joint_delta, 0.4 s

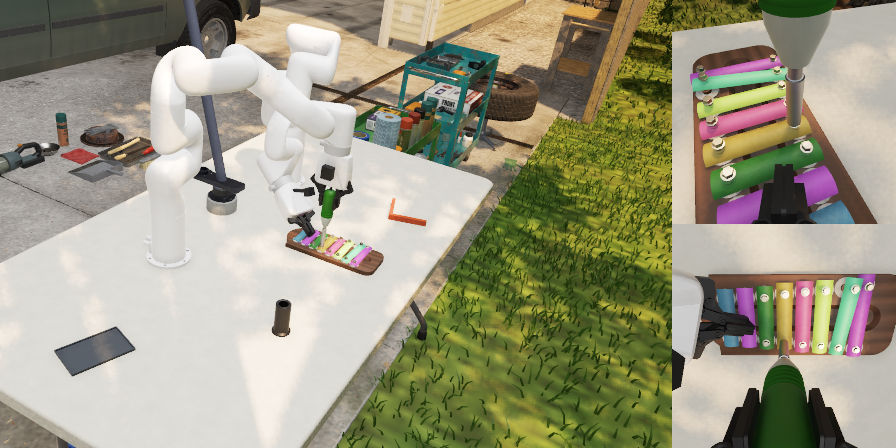R joints 9 2 33 122 -3 59 -48, 400 -27 187, 0 -4 -100, 100 3 -1, 35. L joints 40 11 24 152 -122 48 159, 331 -3 49, 78 -26 -56, -31 -95 1, 0. Camera 1058 -1475 1010, -35 80 -49, 88 46 12

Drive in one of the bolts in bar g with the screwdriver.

R504507503493491503511490 L499506498501498499500501
